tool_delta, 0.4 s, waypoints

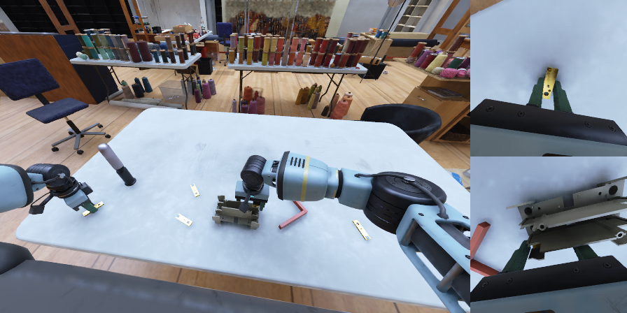R 58 563 298, 0 100 -1, -99 0 16, 76. L -572 587 301, 0 100 -1, -78 1 63, 19. Base. Head 7 45. Camera 600, 0 70 71, 100 0 0

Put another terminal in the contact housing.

R500501460 L500500501500500500490 B500500500
